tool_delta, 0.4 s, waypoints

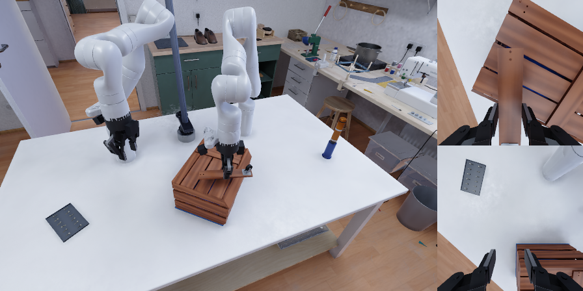R -290 508 573, 0 100 0, 37 0 93, 47. L 40 584 564, 0 100 0, -10 0 100, 36. Camera 807, 2 64 77, 100 -3 0

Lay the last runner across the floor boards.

R500500500500500500500 L583491504500500547490
